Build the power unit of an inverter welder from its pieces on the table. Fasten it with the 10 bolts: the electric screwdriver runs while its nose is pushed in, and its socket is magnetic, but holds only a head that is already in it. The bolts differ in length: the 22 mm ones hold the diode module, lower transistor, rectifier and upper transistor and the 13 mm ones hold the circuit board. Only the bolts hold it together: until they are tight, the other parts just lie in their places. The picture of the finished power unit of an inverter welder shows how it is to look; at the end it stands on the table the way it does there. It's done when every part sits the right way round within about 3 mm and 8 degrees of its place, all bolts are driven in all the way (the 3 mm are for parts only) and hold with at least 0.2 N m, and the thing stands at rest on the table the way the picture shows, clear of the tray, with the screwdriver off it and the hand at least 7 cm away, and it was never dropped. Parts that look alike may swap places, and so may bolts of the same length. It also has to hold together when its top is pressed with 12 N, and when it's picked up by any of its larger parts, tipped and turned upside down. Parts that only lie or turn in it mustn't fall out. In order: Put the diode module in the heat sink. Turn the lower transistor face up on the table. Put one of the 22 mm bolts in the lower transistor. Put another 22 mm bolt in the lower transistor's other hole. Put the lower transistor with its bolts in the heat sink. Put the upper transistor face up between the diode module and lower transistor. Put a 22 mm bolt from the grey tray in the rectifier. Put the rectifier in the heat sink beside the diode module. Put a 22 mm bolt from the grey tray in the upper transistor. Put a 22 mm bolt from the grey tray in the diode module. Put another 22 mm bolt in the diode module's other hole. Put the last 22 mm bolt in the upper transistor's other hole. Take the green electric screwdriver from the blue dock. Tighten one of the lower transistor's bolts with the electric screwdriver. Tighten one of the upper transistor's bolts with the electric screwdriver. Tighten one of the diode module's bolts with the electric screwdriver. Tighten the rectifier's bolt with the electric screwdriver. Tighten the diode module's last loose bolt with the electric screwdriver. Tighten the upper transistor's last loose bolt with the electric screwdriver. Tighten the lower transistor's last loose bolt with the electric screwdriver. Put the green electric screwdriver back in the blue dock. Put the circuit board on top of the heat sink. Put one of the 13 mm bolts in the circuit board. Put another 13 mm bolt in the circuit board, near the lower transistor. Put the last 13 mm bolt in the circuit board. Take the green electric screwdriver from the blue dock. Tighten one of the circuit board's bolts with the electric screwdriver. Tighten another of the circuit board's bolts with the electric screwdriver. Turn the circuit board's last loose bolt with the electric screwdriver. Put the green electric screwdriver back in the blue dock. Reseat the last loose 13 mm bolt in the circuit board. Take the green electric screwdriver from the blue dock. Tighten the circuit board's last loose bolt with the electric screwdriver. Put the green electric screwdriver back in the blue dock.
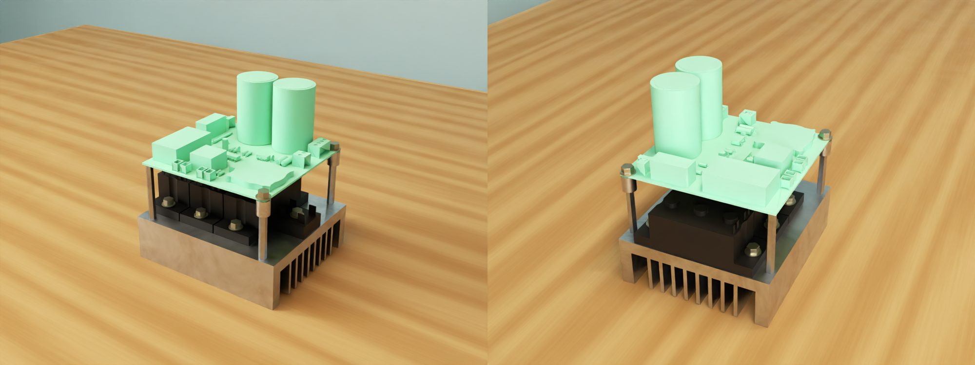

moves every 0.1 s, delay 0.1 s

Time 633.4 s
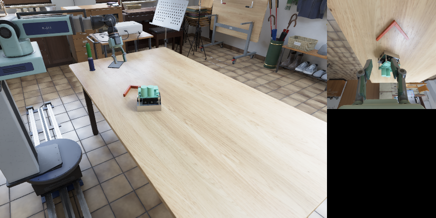C533 R439611556521591464583503556048e401560569

R460475545505501504500
R457482546506501504500
R456487548506500504500
R456491550506500504500
R456494551506500505500
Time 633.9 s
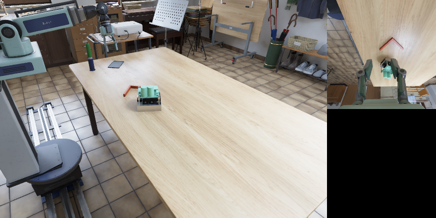C533 R423600575517594470583502555048e389550581

R456497551507501505500
R456500551507501505500
R456501550507501505500
R457501550507501505500
R457501549507500505500
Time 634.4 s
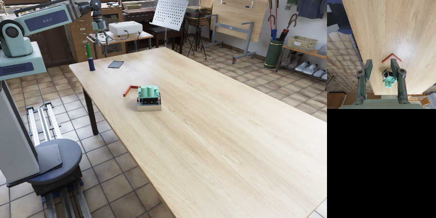C533 R405599596511597479583502555048e376547593

R457502549507500505500
R457504549507500505500
R458505549507501505500
R458505550507501505500
R457505550506501504500
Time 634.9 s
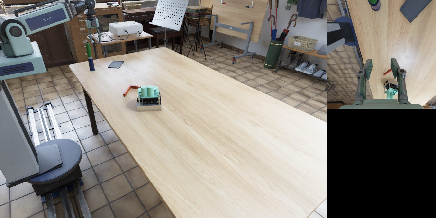C533 R387600617505599488583502555048e365547606

R455506549506501504500
R456508548506500504500
R459510546505500504500
R466512538504500503500
R476514528
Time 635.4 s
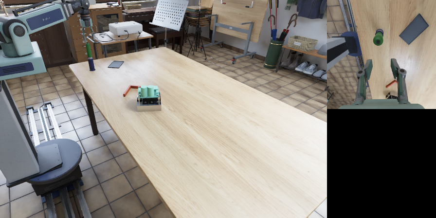C533 R369603637500600496584502555048e354549619

R485512516
R493508508
R498504503501500501500
hold
R500500500
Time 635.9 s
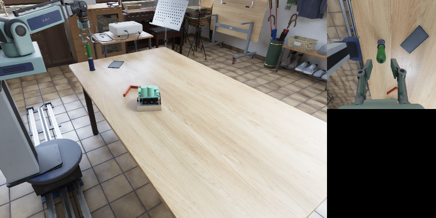C533 R363607645499600498584502555048e350552624

hold
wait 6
R500503500
R500512499
R500522498
R501531498
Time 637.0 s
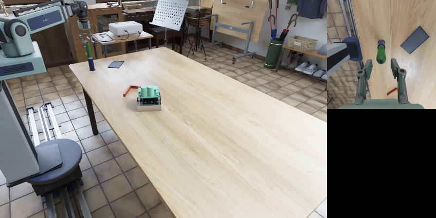C533 R363608645498600498584503555048e350553624

R500536499
R500538500
R500537500
R500532500
R500524500
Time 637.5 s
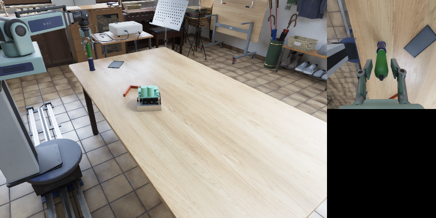C533 R363623644498600498584503555048e350565623

R500514500
hold
R500502500
hold
hold
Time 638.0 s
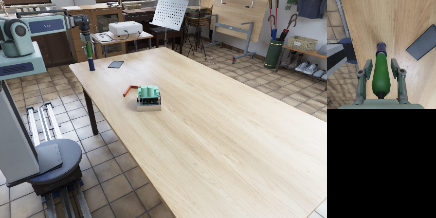C533 R363629644498600498584503555048e350570623

hold
R500500500500500500460
R500500500500500500460
R500500500500500500460
R500500500500500500464
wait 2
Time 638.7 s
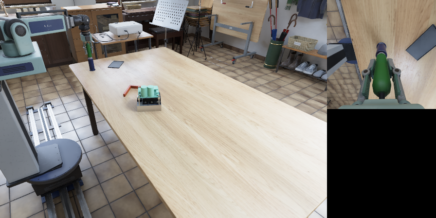C533 R363629644498600498584502555030e350570623

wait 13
R500500500
R500493500
R500482499
R500468499
R500458499
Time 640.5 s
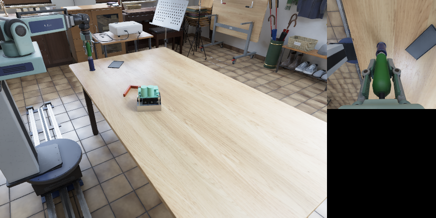C533 R363626644498600498584502555030e350568623

R499453500
R498452499
R499451497
R503450494
R510448489
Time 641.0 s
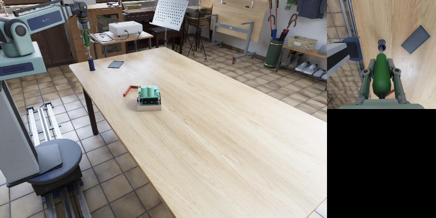C533 R362606643498600498584502555030e349553623

R518447483
R525449475
R531454469
R534462463
R537471458
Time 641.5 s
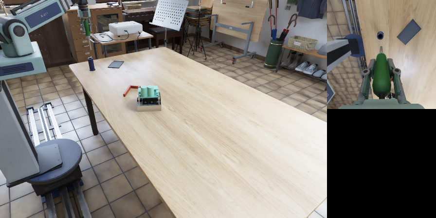C533 R371585634498600499584502555030e356536617

R538480455
R540487454
R543491453
R545492452
R546492451
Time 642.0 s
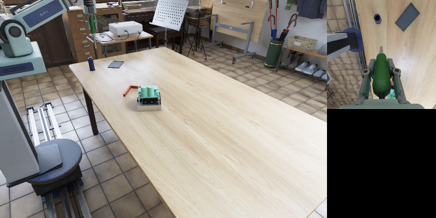C533 R388578615498600499584503555030e368529602

R545494450
R544497451
R542499452
R541500453
R541500453
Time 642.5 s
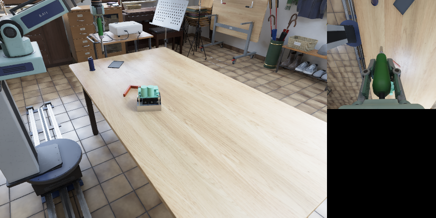C533 R406576595498600499584503555030e383527585

R542501453
R543502453
R545502454
R546501454
R548501454
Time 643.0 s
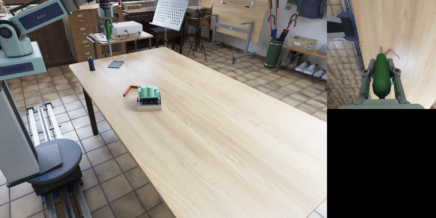C533 R424577575498600499584503555030e399527570

R548501452
R547501452
R545501452
R543503453
R542505454
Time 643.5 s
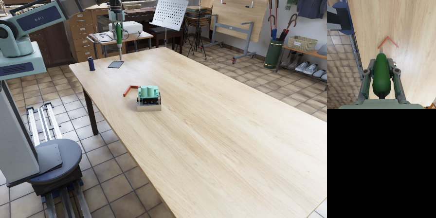C533 R443578555498600499584503555030e417527554

R541509454
R541514453500501499500
R538522454
R535531458
R529538464
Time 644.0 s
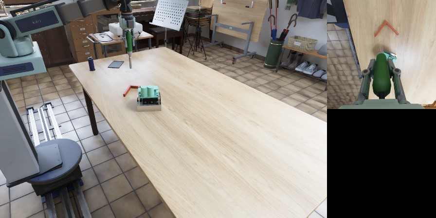C533 R460584535498600499584502554030e433531538

R525542471
R519538478
R513532485
R507521491
hold
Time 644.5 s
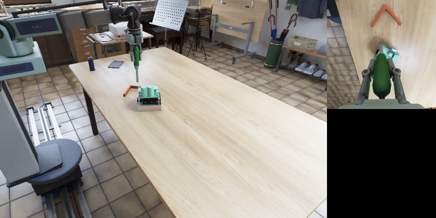C533 R469600524498600499584502554030e443544527

hold
hold
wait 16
R500500500
R501502500499499499500
R502504500
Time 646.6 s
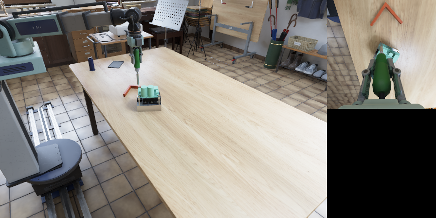C533 R469602524499600499584502554030e443546526

R502505500
R501506500
R500506500
R500506500
R500505500
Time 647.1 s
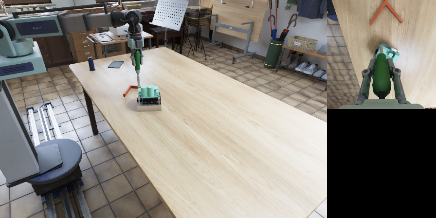C533 R470604524499600498584502555030e443549527

R500504500
R500504500
R500504500
R500505500
R500505500
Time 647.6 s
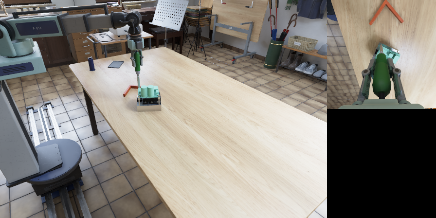C533 R470606524499600498584502555030e443550527

R500505500
hold
hold
hold
hold
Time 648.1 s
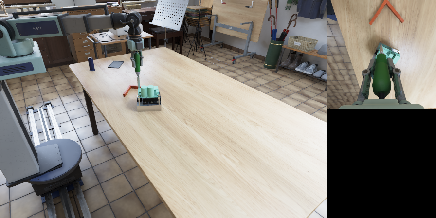C533 R469607524499600498584502555030e443551527

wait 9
R500502500
R500503500
hold
R500503500
R500503500
hold
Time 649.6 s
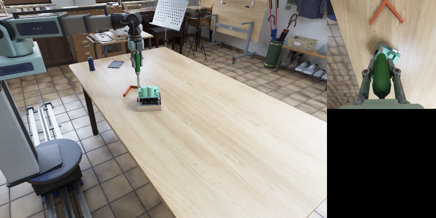C533 R469607524499600498584502555030e443551527

R500504500
hold
hold
R501503500
R501504500
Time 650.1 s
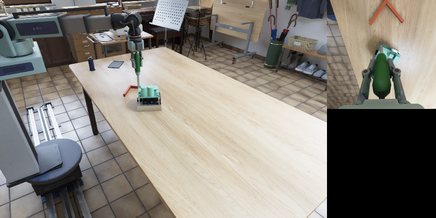C533 R469607523500600498584502555030e443551527

hold
hold
R500504500
hold
hold
